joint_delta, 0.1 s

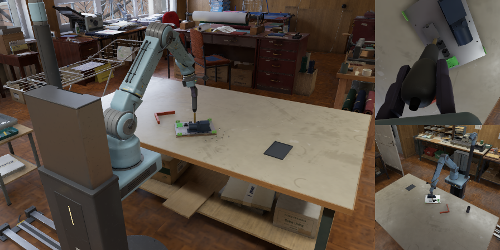R joints 5 38 13 92 -45 59 -103, 626 -9 965, 9 -24 -97, -93 -36 1, 34. Torso joints 518. Base. Camera -697 -812 1543, 75 49 -44, 53 -85 -2

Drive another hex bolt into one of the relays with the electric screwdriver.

R500503500501501497502485
